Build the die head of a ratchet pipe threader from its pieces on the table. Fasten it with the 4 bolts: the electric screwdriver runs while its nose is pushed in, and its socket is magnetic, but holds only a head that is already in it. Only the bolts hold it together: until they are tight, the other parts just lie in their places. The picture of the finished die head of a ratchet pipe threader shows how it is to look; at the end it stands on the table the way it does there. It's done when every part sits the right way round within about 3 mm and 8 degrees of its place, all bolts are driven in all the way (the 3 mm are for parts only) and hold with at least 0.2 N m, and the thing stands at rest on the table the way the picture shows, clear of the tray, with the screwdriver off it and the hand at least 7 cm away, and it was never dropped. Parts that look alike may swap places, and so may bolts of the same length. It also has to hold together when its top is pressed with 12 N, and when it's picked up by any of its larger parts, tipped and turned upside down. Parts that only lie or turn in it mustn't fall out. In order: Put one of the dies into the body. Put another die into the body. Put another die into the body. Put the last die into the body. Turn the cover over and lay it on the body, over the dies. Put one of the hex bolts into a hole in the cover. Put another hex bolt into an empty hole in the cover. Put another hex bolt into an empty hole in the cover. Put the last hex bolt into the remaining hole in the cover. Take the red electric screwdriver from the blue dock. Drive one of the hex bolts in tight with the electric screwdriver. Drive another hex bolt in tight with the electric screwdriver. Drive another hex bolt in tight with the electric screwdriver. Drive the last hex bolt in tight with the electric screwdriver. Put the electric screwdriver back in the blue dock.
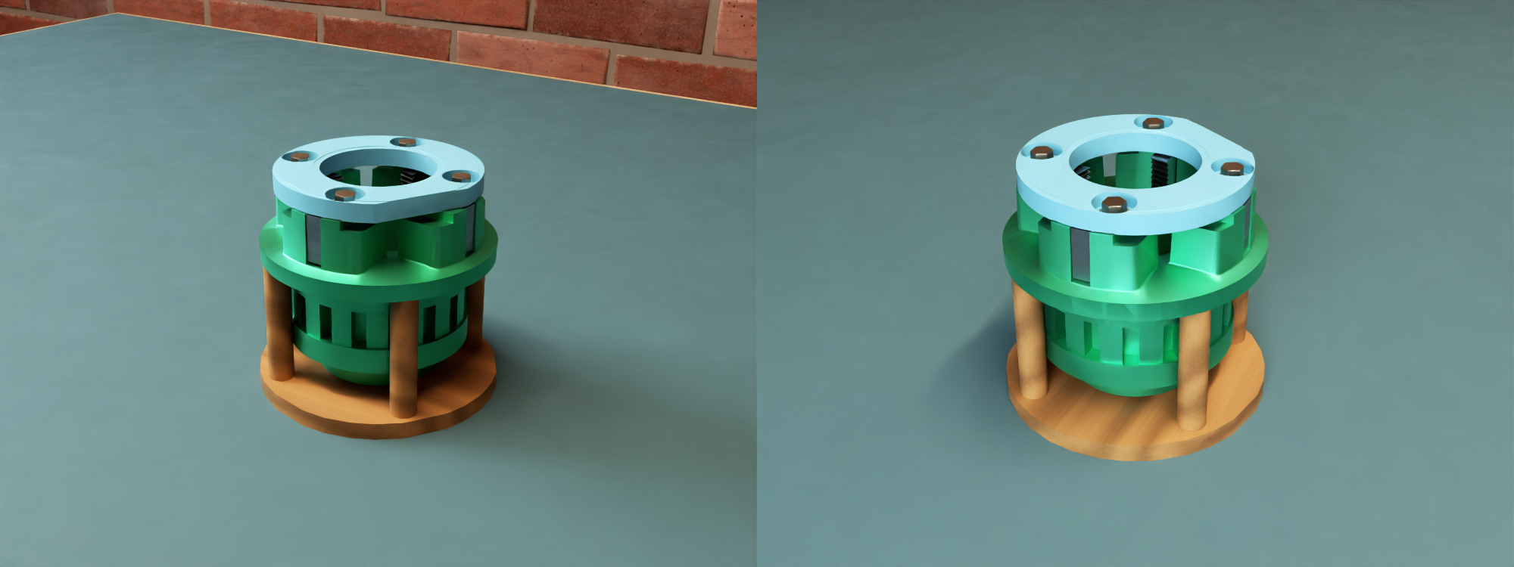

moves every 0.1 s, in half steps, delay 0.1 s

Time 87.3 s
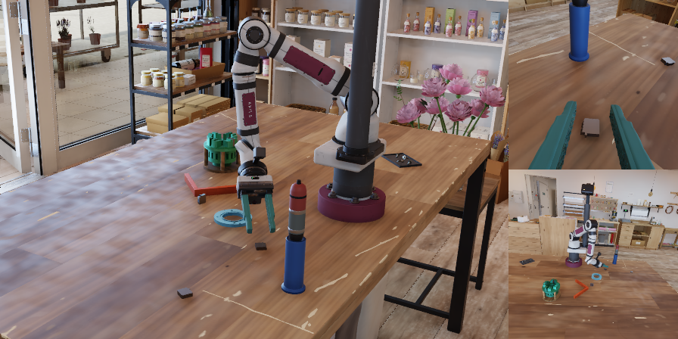C519 R510652593513547412401500485040

R502520500
R502528500500498498500
R500530500
R502528498
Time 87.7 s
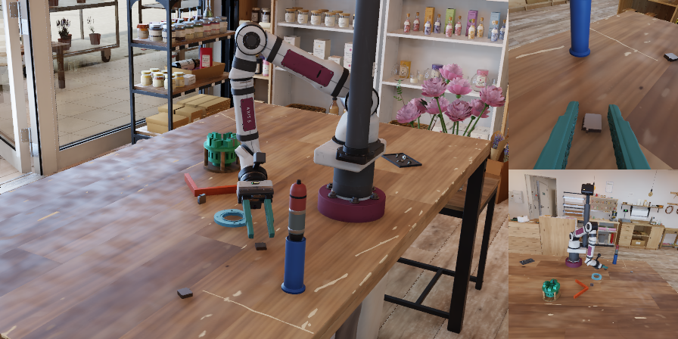C519 R510656593514546412401500485035

R502520498
R500510498
R500504500
hold
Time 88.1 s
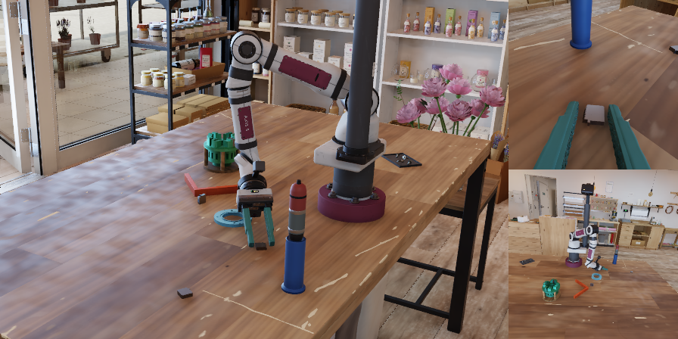C519 R510661593514546413401501485035

hold
R500500500500500500466
hold
hold
hold
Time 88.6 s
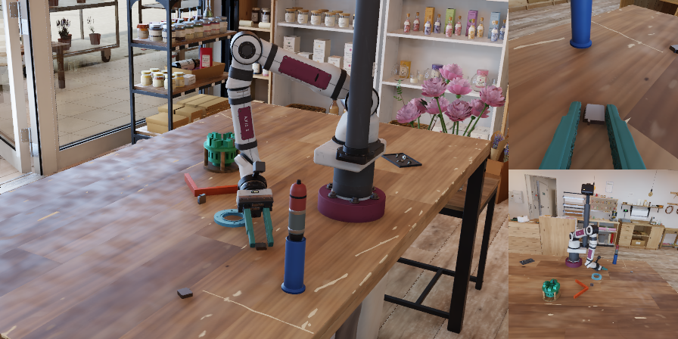C519 R510661593514546413401501485024

hold
hold
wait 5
R498498498
R498492498
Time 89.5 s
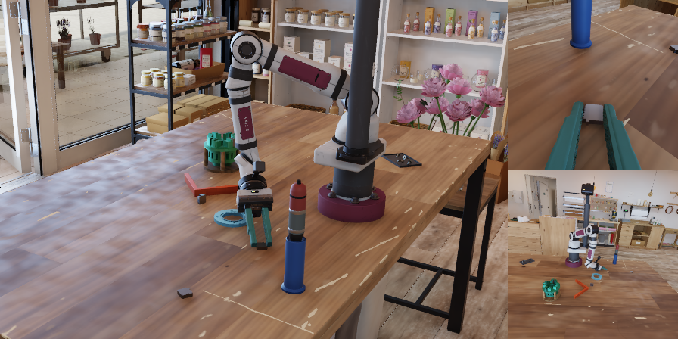C519 R510661593514546413401501485023

R498482498
R500472500
R497464503500498498500
R490460510502496492500
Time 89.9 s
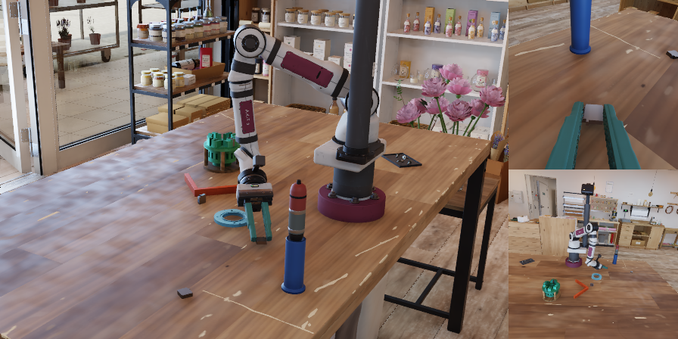C519 R510656593514547413401501485023

R482460517505494487500
R474464525510490482500
R467476538521486480500
R458488550533482479500
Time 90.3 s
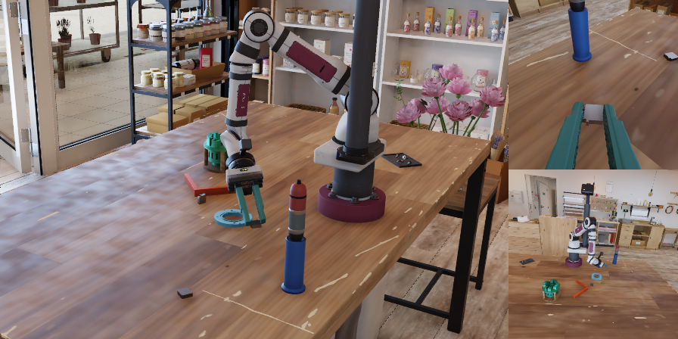C519 R506648597524550417403513479023

R451498557547482480500
R444506560559486484500
R442508561563490491500
R442506561566496498500
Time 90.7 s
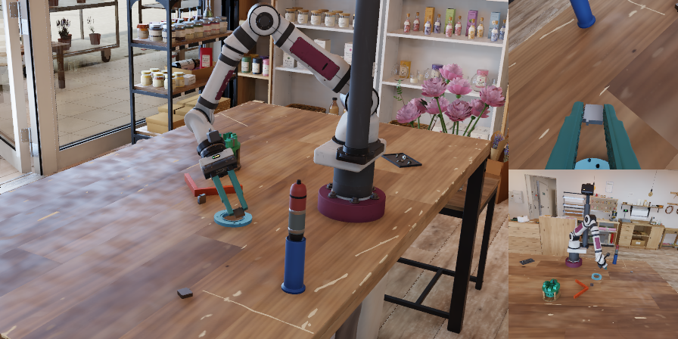C519 R495648610541571443409534477023

R444506560567500502500
R450508559568504507500
R453510557567508510500
R451510555565510514500
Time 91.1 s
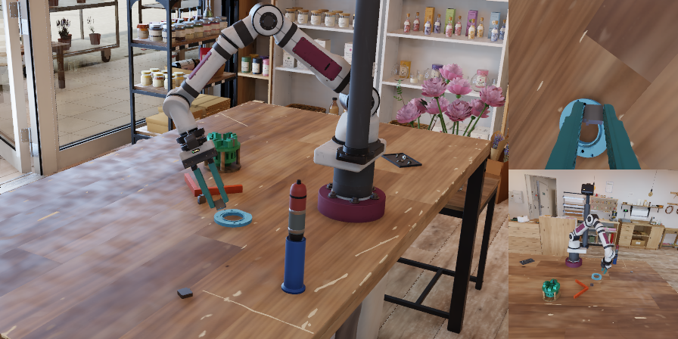C519 R484649623540590482408540497023

R450510553563512520500
R450510553560514523500
R453514547556514526500
R457518540547512527500
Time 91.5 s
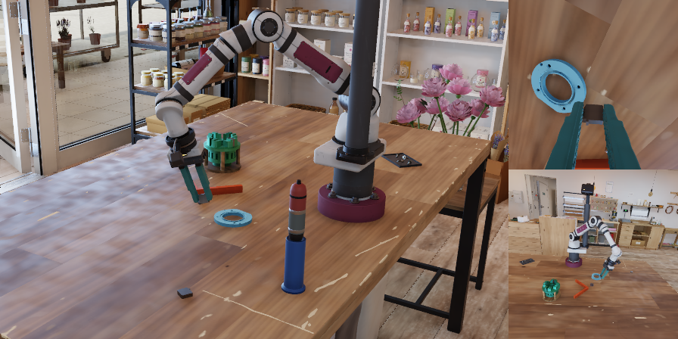C519 R474651634528594521405523521023

R463522529538510523500
R473526521527506518500
R485530513516502512500
R495530505507500506500
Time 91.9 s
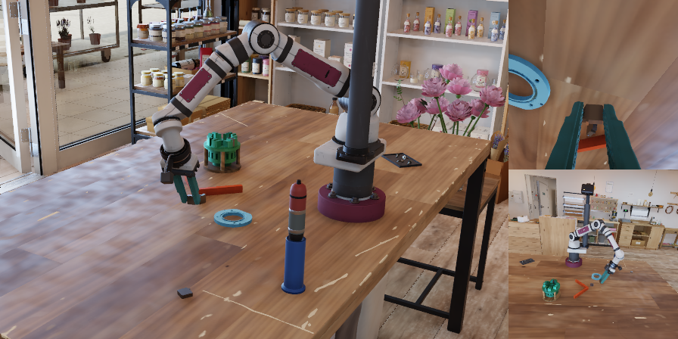C519 R467656640516589542405502531023

R500526502
R502518500
R502512500
R500506500
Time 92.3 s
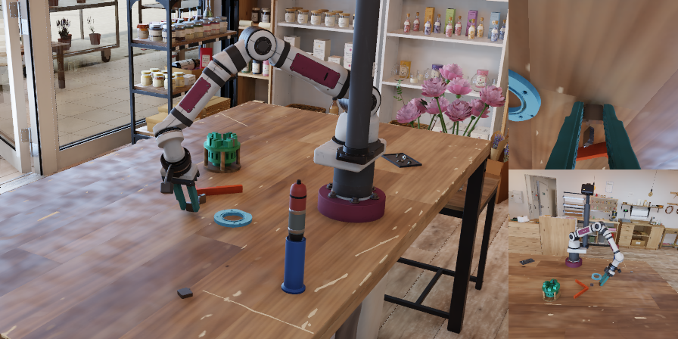C519 R466660641515589544405500531023

R498502500500500500515
R498502500500500500511
hold
hold
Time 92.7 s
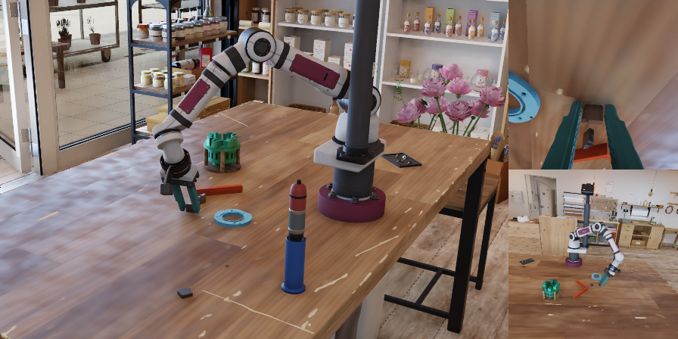C519 R466661641515588544405501531034

hold
hold
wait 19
R500500502498500502500
R500502502491498502500
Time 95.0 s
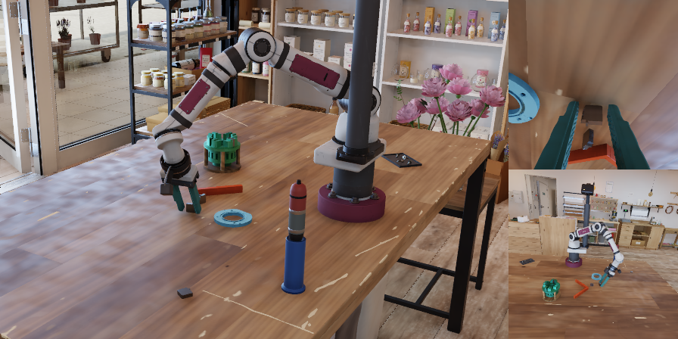C519 R466661641515589544405500531034

R502502502483498504500
R503504503472496506500
R505504503463496508500
R503502503459496512500
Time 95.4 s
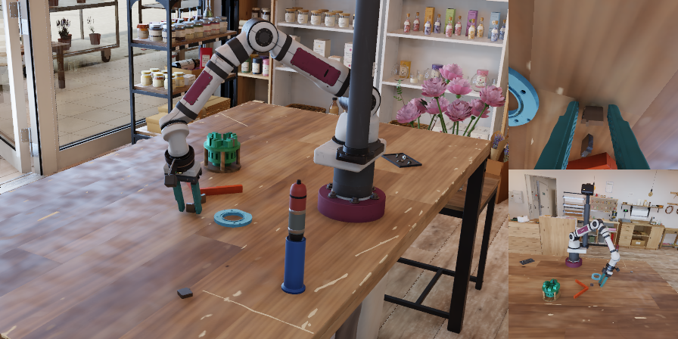C519 R467662641510595530404501529034

R502498502463496510500
R500498502474496509500
R500500502484498507466
R498500502
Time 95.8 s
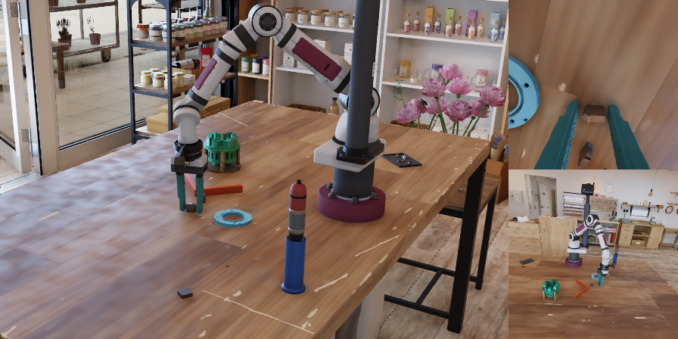C519 R467662642502600507403500526034

hold
hold
hold
hold
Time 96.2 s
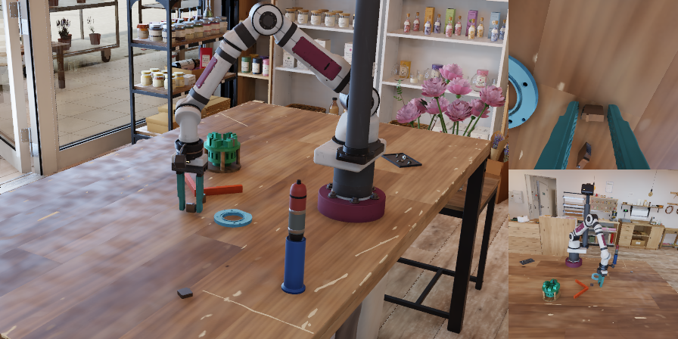C519 R466662642501600505403500526030

R500500500
hold
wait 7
R500494502
R500488502
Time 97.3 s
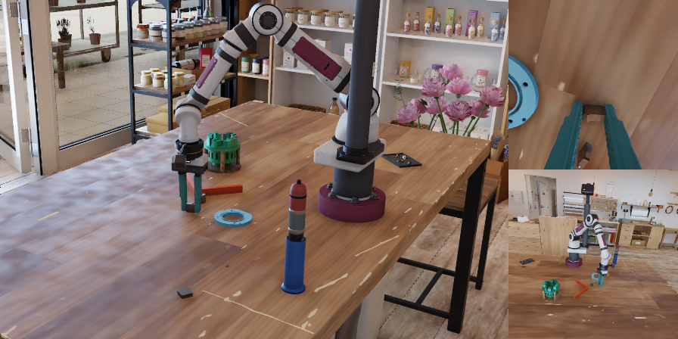C519 R467662642502600505403500526024

R498478502
R498468502
R500460510500496498500
R503454523498492498500
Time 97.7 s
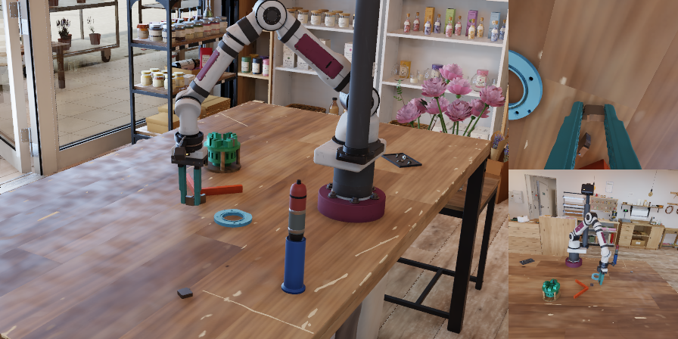C519 R466656643501600505403500525024

R504454540499484496500
R502454558499478494500
R502456574499472494500
R504460587499468494500
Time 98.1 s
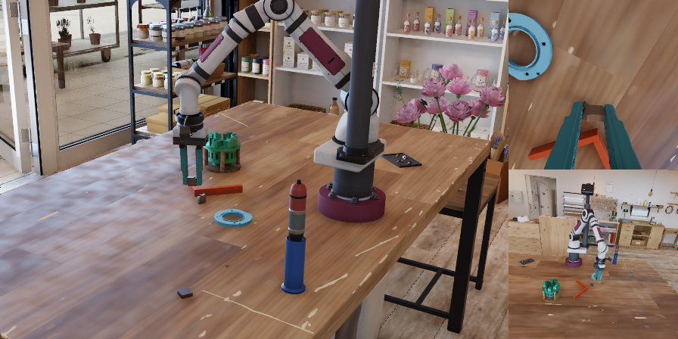C519 R467646652503600504401503512024

R508464594498466491500
R512466597498464491500
R510468596495462493500
R508470594495462495500
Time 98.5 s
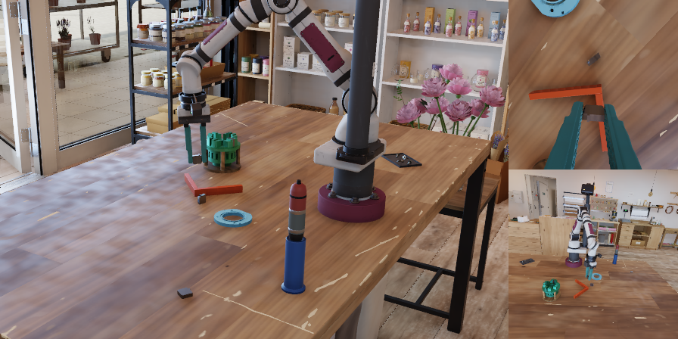C519 R469638672507600502401507487024

R510472596495462495500
R511476601495462497500
R511482599493462496500
R514486595492460498500
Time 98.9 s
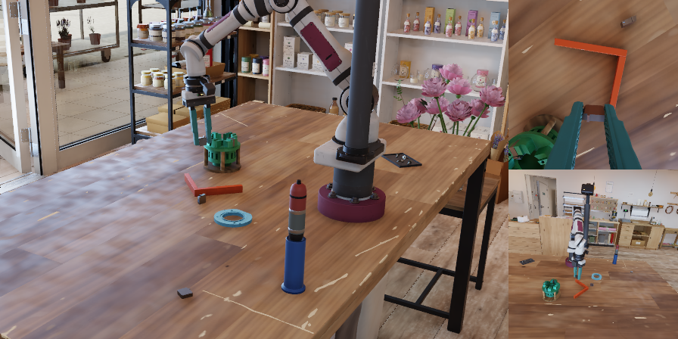C519 R470633692509600498409508460024

R516486596492460500500
R519490592491462502500
R517500581493468503500
R514510567495472503500
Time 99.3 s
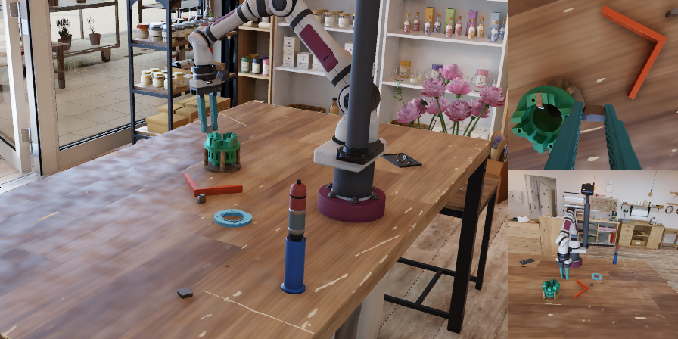C519 R474630711509599493424502436024

R510516547498480502500
R506518530500488502500
R501518515500494500500
R501512506
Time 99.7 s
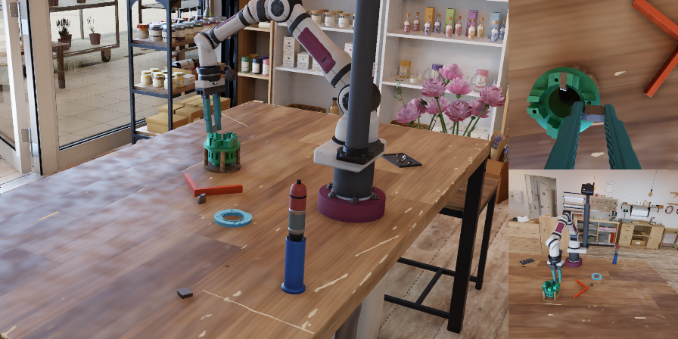C519 R476633720509599492433500426024

R502506502
hold
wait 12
R500502502
R497506503500502502500
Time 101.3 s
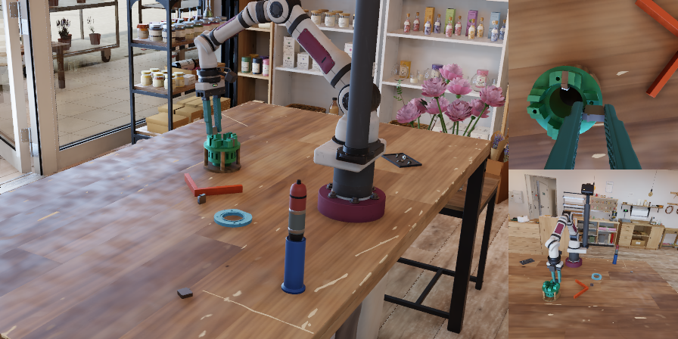C519 R476634721509599492433500426024

R497508505497502503500
R497510503
R500510502
R500510502
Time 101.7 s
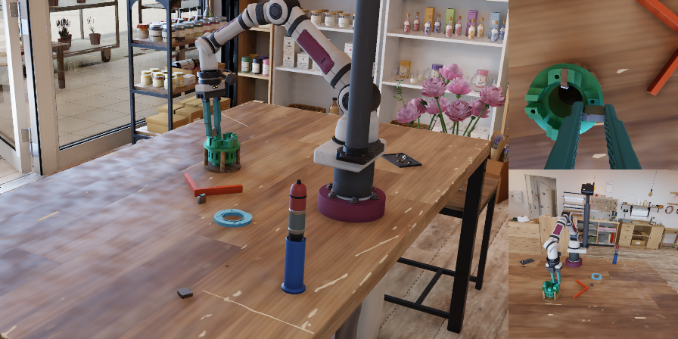C519 R475636722508599490432498427024

R500508502
R500506502
hold
R497500503
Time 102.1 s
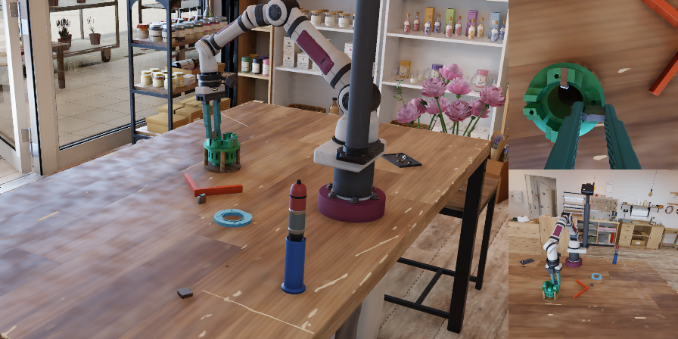C519 R475638722508599490432498427024

hold
R497500503
hold
R497502503
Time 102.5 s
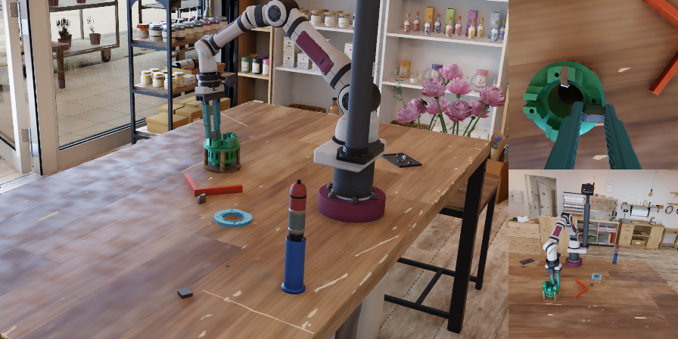C519 R475638722508599490432498427024

R495502505
R497502503
R498504502
R500504500
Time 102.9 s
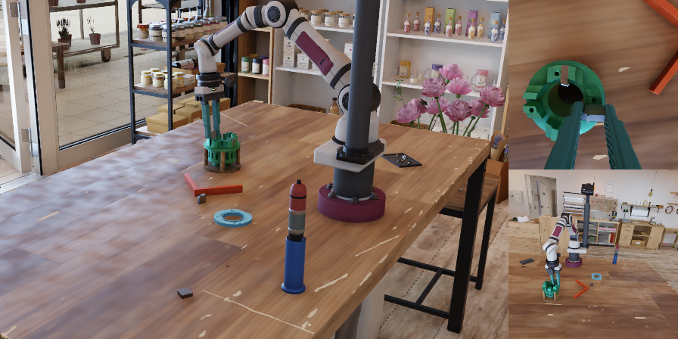C519 R475638723508599490432498427024

hold
R500502500
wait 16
R500502500503500503500
R500504500507500508500
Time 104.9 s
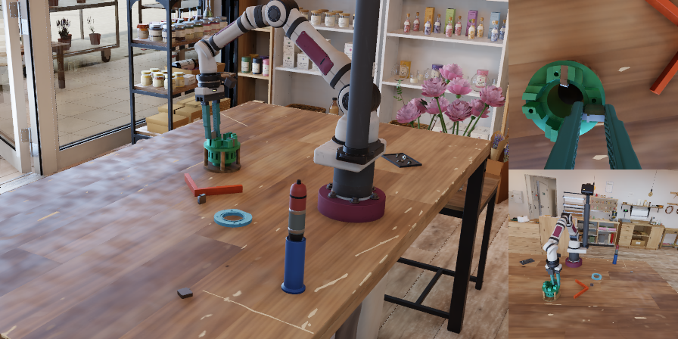C519 R475639722508599490432498427024

R500504500510500512500
R500506500512500513500
R500506500510500510500
R500508500509500506500
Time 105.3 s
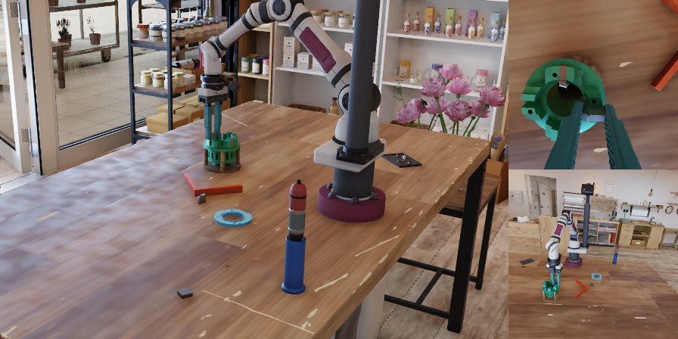C519 R475639722500600497432498427024

R500510500507498504500
R500514500
R502516500502498500500
R502518500
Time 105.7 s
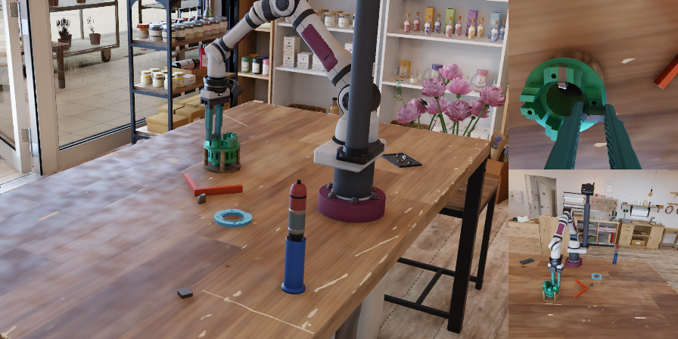C519 R475640722496600502432499426024

R502518500500498498500
R503516503
R502514502
hold
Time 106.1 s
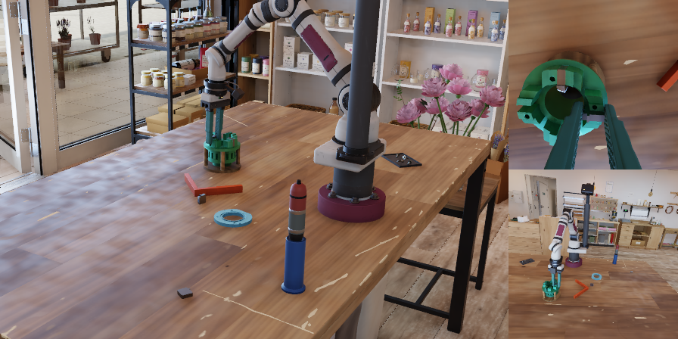C519 R475642722495600503433499426024

hold
R502504502
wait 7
R502504502500500498515
R502504502500500498504
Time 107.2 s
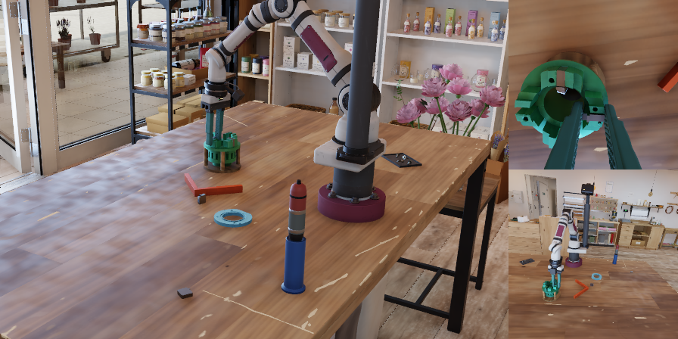C519 R475643722495600503433499426024

hold
hold
hold
hold
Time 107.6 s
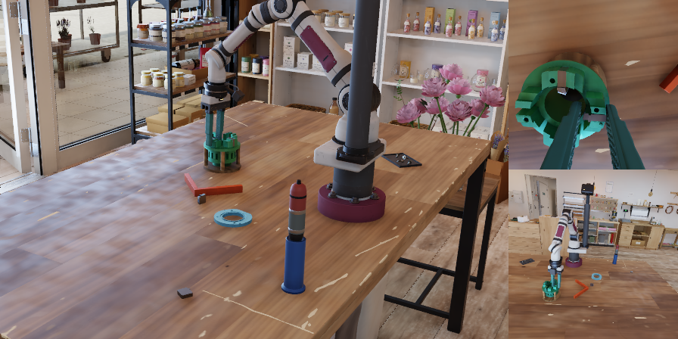C519 R475644723496600503433500426028

R500498500
R502496500
R504494501
R505496503
R505498505
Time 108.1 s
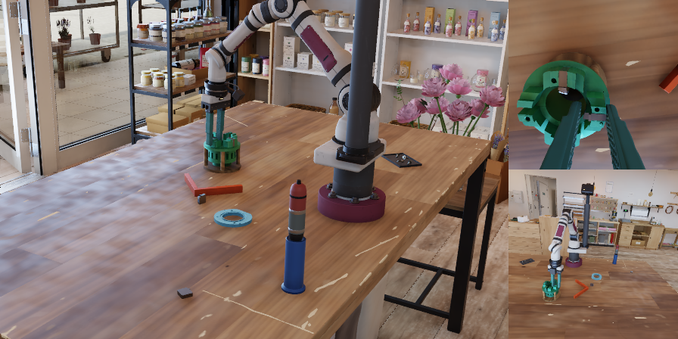C519 R476643723496600503433499426028

hold
R502498502502500498505
R500498502
R498498500
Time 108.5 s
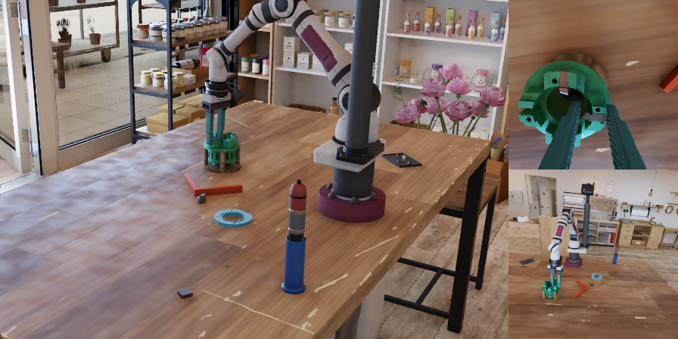C519 R476643723496600503433499426029

hold
R500500500500500500497
R500500500
hold
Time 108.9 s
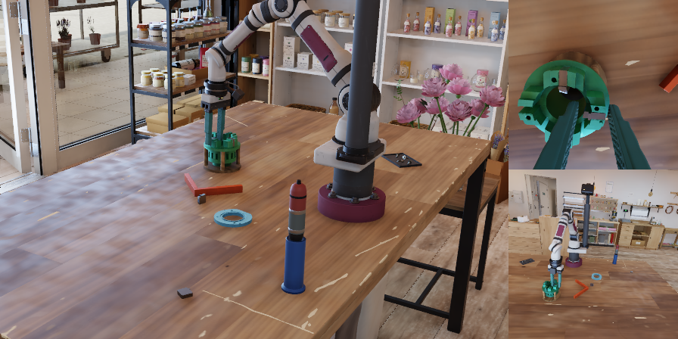C519 R476643723496600504433500426035

hold
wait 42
R500494502
R500486502
R500478500
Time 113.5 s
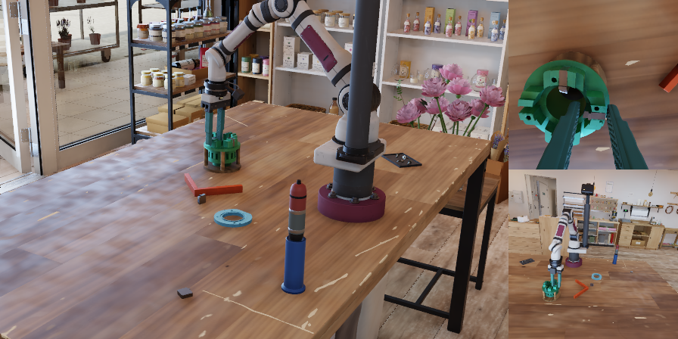C519 R475642723496600504433500426032

R499470496
R498462489
R497460475
R495462456500500502500
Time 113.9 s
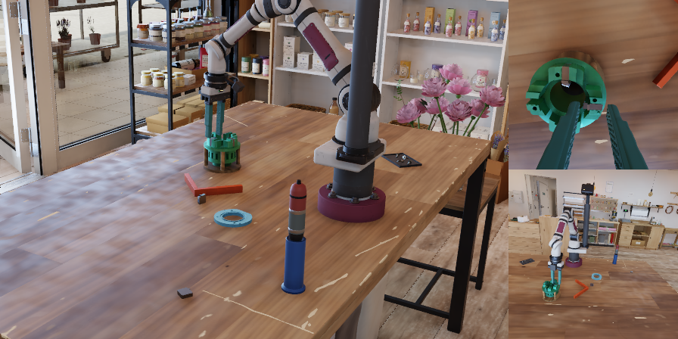C519 R475636722496600504433500426032

R493468439498502502505
R492480425498502502500
R490492412496500501504
R492502406496500501500
